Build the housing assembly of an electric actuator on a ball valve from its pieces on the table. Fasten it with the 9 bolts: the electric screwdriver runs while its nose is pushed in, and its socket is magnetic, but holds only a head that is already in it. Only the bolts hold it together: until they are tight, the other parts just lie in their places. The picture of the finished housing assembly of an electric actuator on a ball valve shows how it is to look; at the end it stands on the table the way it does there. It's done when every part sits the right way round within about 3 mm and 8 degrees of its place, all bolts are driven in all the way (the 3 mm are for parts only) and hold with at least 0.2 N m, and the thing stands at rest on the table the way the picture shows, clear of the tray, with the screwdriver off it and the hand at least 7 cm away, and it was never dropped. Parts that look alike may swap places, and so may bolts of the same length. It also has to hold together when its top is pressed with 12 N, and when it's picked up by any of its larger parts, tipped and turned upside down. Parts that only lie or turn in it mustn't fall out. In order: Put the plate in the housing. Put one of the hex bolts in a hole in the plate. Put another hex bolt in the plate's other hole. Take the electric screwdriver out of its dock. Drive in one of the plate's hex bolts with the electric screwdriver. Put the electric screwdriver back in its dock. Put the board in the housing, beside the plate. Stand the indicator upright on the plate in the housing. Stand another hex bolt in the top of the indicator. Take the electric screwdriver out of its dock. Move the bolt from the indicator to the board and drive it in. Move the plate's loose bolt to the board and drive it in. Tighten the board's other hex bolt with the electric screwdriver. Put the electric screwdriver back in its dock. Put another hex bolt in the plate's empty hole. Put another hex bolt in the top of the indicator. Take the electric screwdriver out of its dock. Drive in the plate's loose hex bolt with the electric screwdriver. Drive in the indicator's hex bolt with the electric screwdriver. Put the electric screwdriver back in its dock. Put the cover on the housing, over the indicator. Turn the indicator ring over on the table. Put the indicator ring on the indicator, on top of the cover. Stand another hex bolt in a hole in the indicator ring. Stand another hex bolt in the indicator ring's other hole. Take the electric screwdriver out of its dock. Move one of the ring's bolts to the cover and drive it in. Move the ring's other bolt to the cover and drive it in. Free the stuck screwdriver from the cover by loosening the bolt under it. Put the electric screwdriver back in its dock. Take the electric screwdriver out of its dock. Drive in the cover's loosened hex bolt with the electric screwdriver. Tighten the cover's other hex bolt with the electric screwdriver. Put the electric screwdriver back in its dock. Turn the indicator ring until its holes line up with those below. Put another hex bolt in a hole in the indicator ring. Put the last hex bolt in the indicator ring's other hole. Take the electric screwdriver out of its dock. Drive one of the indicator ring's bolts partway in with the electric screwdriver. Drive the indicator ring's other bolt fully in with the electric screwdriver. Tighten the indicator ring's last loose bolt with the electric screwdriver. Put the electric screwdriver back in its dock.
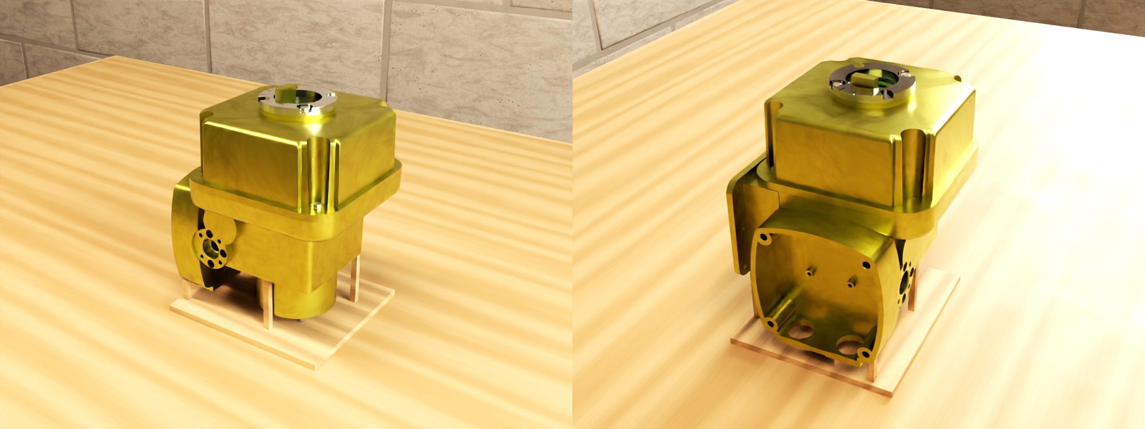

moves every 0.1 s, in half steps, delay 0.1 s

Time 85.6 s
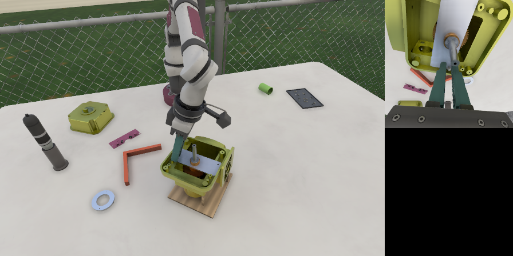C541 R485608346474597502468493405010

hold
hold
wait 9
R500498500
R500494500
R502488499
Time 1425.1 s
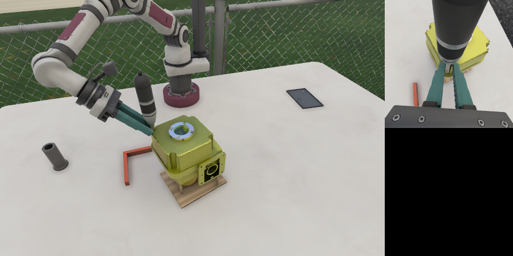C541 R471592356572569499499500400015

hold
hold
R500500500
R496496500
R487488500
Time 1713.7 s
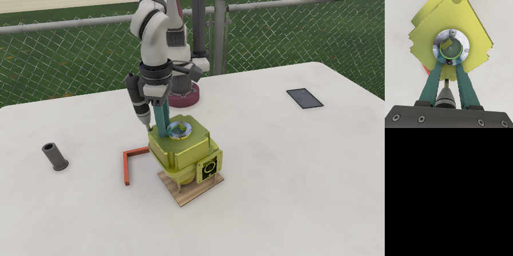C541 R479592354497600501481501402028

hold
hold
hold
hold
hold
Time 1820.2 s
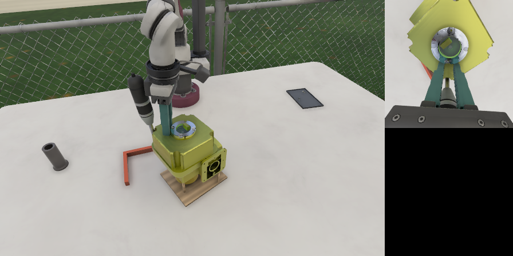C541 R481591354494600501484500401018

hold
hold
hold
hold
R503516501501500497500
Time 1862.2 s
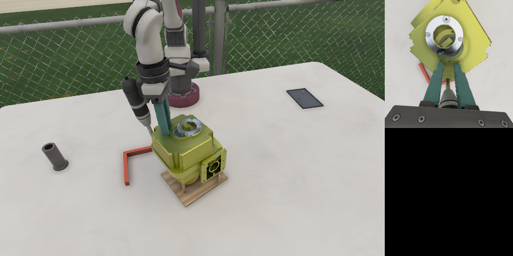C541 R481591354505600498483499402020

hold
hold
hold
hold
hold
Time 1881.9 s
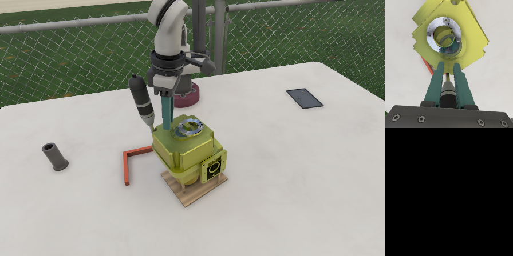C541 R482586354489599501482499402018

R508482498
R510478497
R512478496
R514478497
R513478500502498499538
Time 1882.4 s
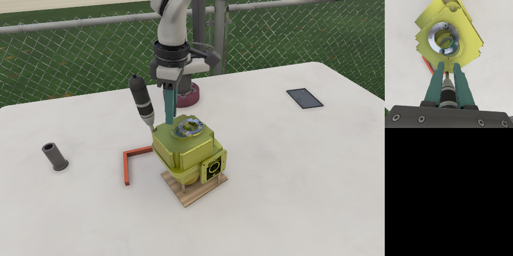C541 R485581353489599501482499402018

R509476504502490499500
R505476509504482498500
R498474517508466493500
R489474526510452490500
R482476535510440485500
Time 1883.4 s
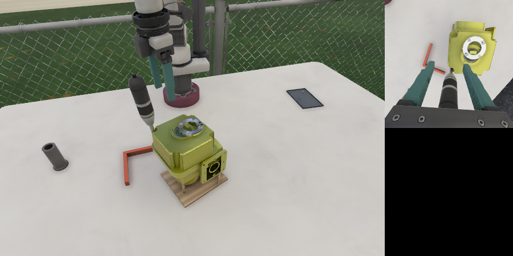C541 R479570367503600507565503424056

R476514540499428485500
R478518539497430486500
R479520532497438490500
R482518521498448492500
R485514506497464495500
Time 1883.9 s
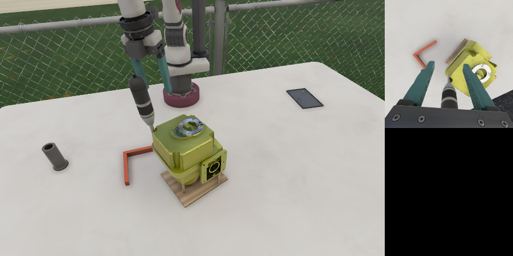C541 R474574375511599507596492472056

R489510492498480496500
R491504484499492498500
R495502482
R497500486
R499500489
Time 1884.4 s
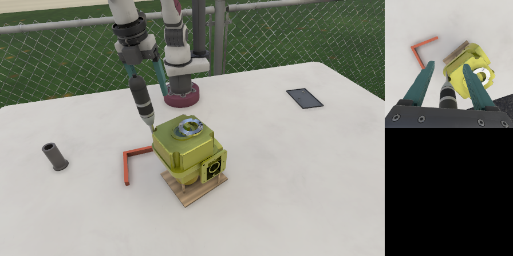C541 R472575372512599507598489481056

hold
hold
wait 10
R499500498
R498500496
R499500494
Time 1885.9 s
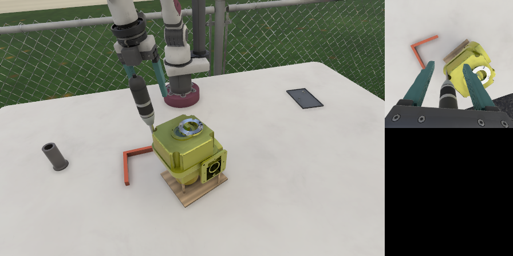C541 R472576371512599507598490481056

R499500489501500502500
R499500489
R499500489
R499500489
R501502488
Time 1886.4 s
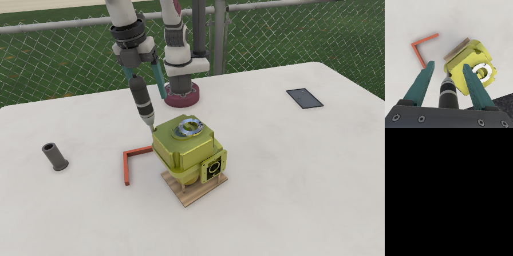C541 R471575368511599508598490481056

R501502488501500502500
R500500487
R498498488
R498500488
R498500488
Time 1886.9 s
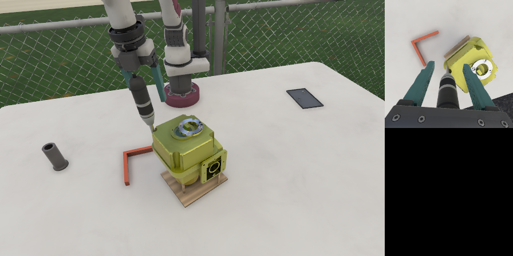C541 R471576365511599509598491481056

R499500489501500502500
R499500489
R499502489
R498500488
R498500488
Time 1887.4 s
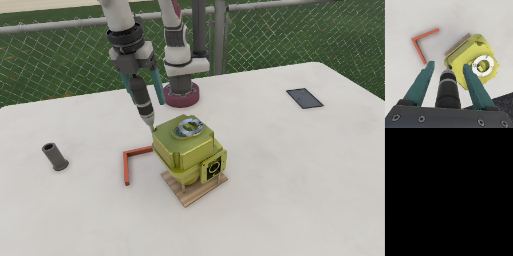C541 R471576362510599509598492481056

R498500488
R499500489
R499500489500500500500
R498502488
R498500488
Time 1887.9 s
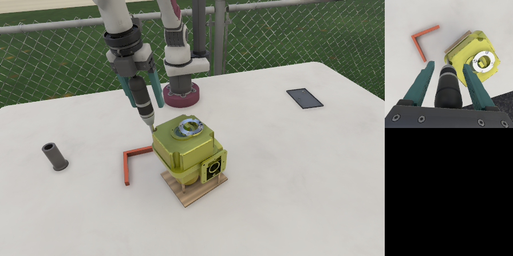C541 R470576359510599509598492481056

R499500489
R499500489
R499502489500500500488
R498502492
R500504496
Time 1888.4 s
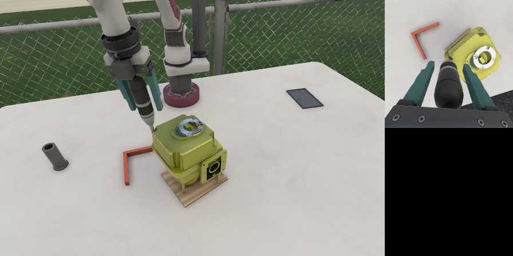C541 R470576356510599510598492481056

R501504497
R502504499
R500504500
R500504500
R500504500
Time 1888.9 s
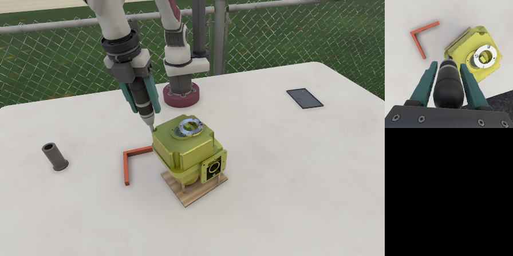C541 R470577356510599510598492481044

hold
R498502501
hold
hold
hold
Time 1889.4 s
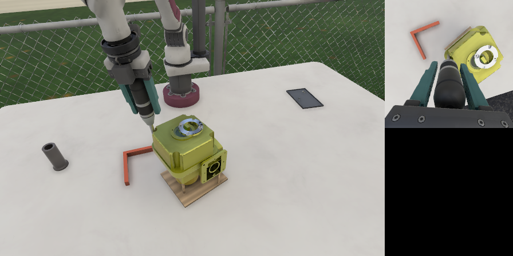C541 R470578356510599509598492481044

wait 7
R501500497
hold
hold
hold
hold
hold
R500500500500500500460
R500500500500500500460
R500500500500500500461
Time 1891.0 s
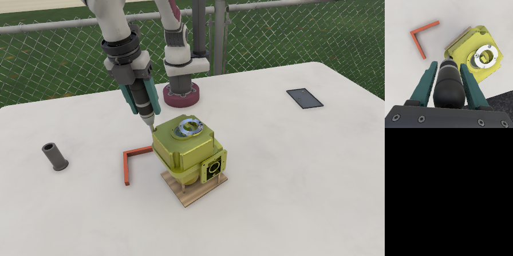C541 R470578356510599509598492481036

hold
hold
hold
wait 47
R500500500500500500514
R500500500500500500508
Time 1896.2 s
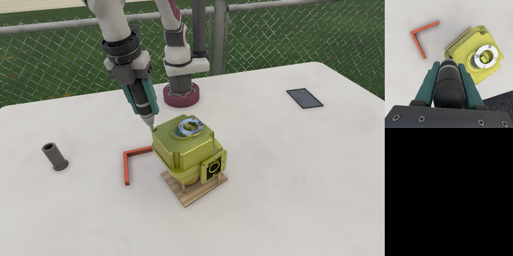C541 R470578356510599509598492481036

hold
hold
hold
hold
hold
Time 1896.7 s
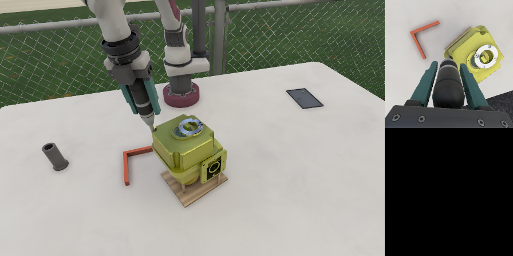C541 R470578356510599509598492481044

hold
hold
hold
hold
hold
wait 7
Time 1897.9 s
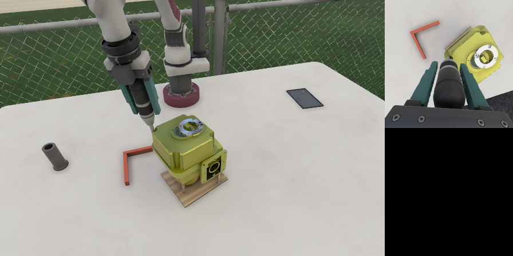C541 R470578356510599509598492481044

hold
R500500500500500500460
R500500500500500500460
R500500500500500500460
R500500500500500500490
R500500500500500500490
R500500500500500500490
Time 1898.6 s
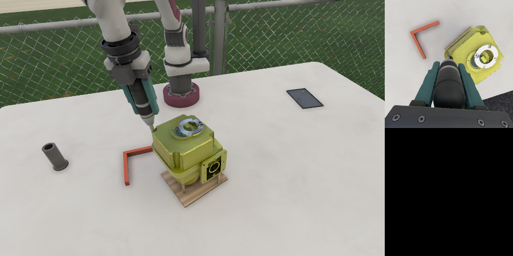C541 R470578356510599509598492481036

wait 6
R500500500500500500514
R500500500500500500508
hold
hold
hold
hold
hold
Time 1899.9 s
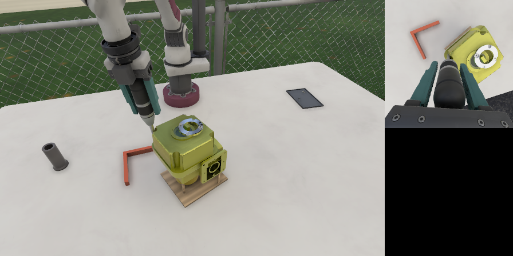C541 R470578356510599509598492481044

hold
hold
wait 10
R499500498494498501500
R498500496490498503500
R500498496492500502500
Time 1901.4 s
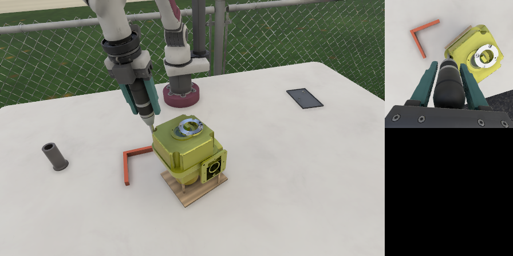C541 R470578355509599506598493482044

R501498497
hold
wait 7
R500500500500500500460
R500500500500500500460
R500500500500500500460
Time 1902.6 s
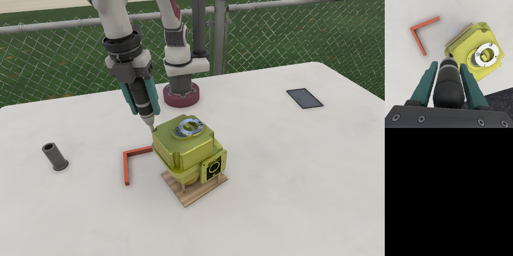C541 R470578355508600504598492482036

R500500500500500500490
R500500500500500500490
R500500500500500500490
hold
hold
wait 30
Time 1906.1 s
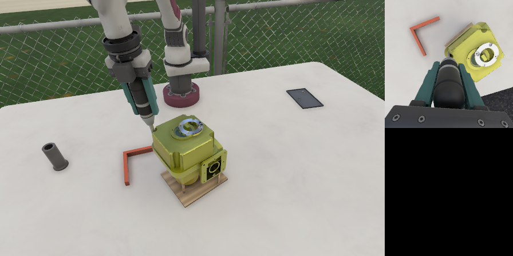C541 R470578355509600504598492482036

hold
hold
hold
hold
hold
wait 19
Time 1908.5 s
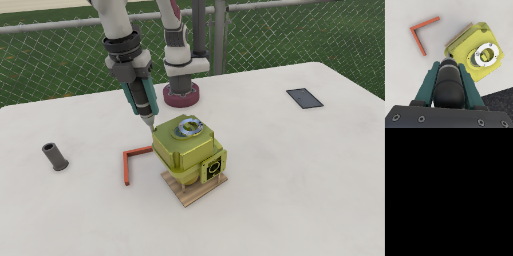C541 R470578355509600504598492482036

hold
hold
R500500500501518502500
R500500500504550503500
R500500500505570504500
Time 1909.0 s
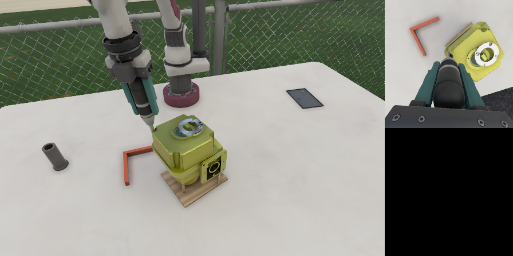C541 R470578355508600504596493473036

R498500501506576503500
R498500501506578503500
R498500501506578503500
R498500501507578505500
R498500501507576505500
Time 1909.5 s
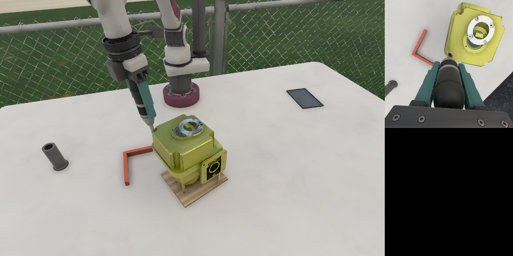C541 R470578355509600503556498417036

R498500501506556503500
R498500501504528503500
hold
hold
hold
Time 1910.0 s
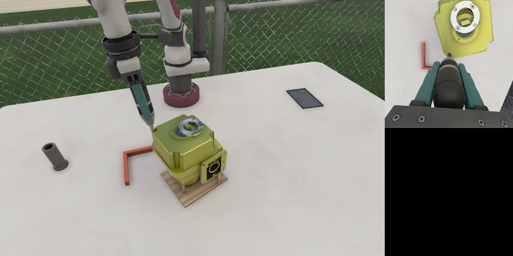C541 R470578355509600503525501403036

hold
hold
hold
hold
hold
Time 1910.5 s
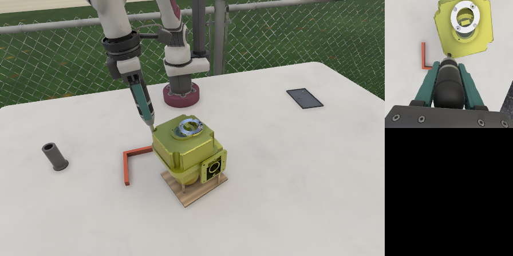C541 R470578355509600503525501403036

hold
hold
hold
R498500501504498503500
R497500499506498503500
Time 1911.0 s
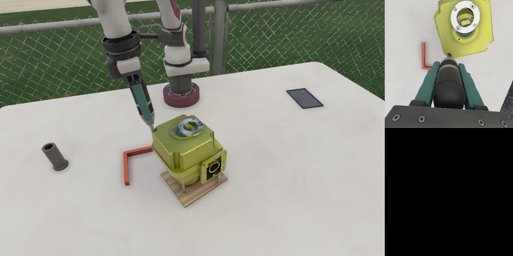C541 R470578355509599503526501403036

R498502501506500503500
R498502501506500503500
hold
R498504501506500503500
R497504504
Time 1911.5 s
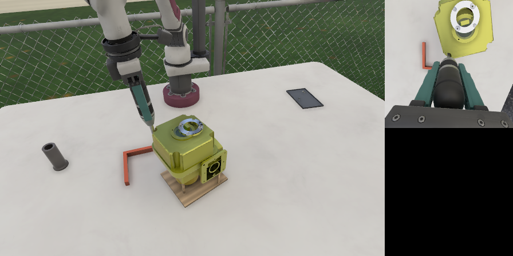C541 R470578354509599505525503403036

hold
hold
hold
hold
hold
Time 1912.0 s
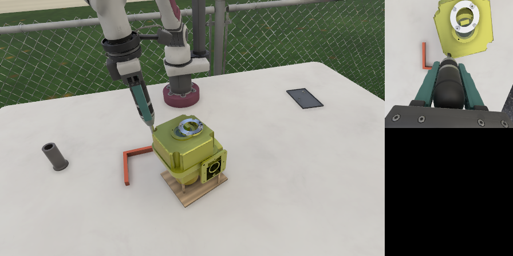C541 R470578354509599505525503403036

hold
hold
hold
hold
hold
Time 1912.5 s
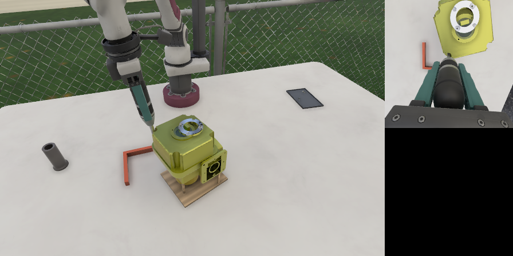C541 R470578354509599505525503403036

hold
hold
hold
hold
hold
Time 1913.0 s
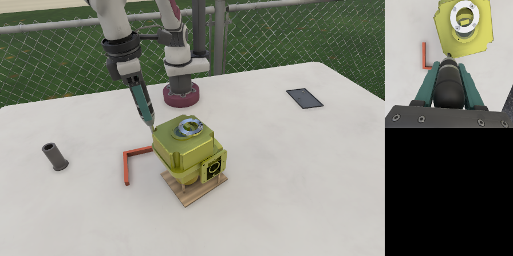C541 R470578354509599505525503403036

hold
hold
hold
hold
hold
hold
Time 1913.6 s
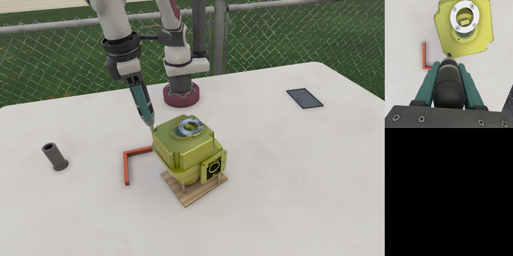C541 R470578354509599505525503403036

hold
hold
hold
hold
hold
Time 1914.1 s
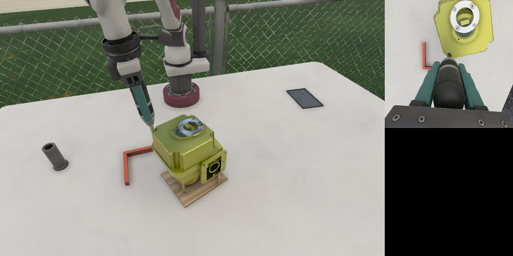C541 R470578354509599505525503403036

hold
hold
hold
hold
hold
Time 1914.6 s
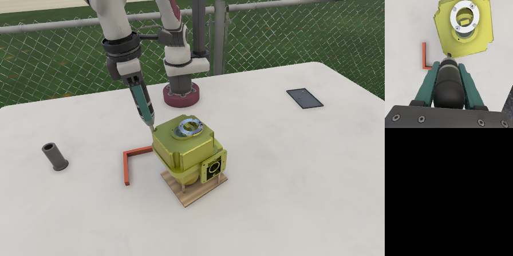C541 R470578354509599505525503403036

hold
hold
hold
hold
hold
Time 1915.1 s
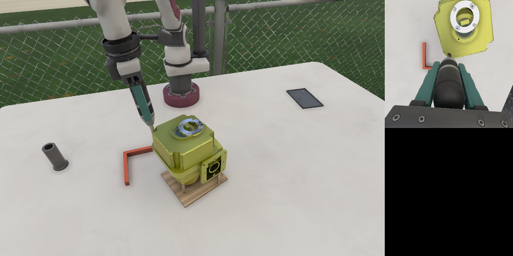C541 R470578354509599505525503403036

hold
hold
hold
hold
hold
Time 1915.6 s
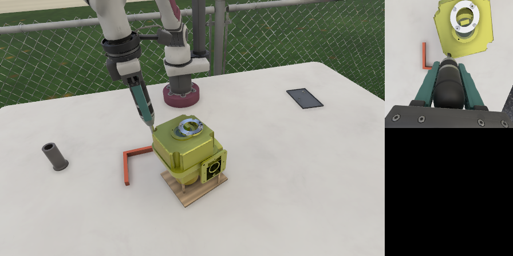C541 R470578354509599505525503403036

hold
hold
hold
hold
hold
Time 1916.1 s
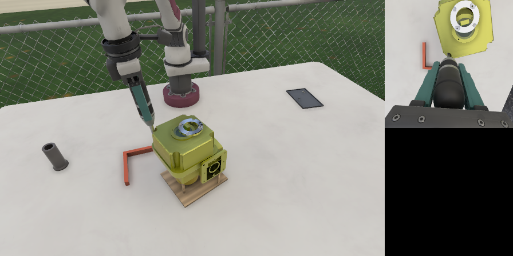C541 R470578354509599505525503403036

hold
hold
hold
R497502504504498503500
R497502504502498504500
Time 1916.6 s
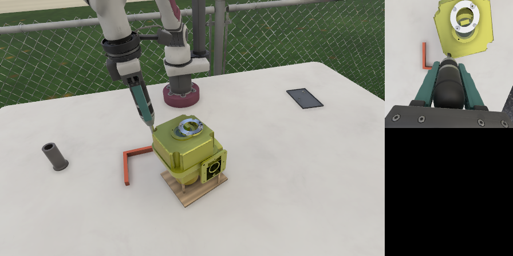C541 R470578354509599505526503403036

R497500504499500503500
R497500504499500503500
R497500504499500503500
hold
hold
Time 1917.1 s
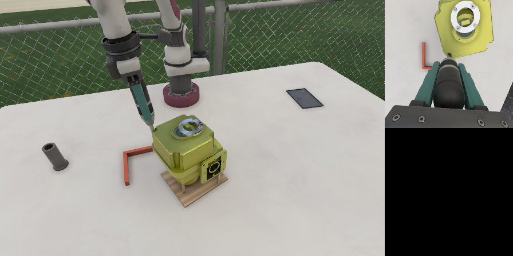C541 R470578355509599503525501403036

hold
hold
hold
hold
hold
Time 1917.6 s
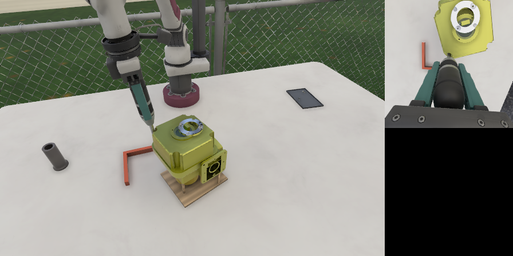C541 R470578355509599504525501403036

hold
hold
hold
hold
hold
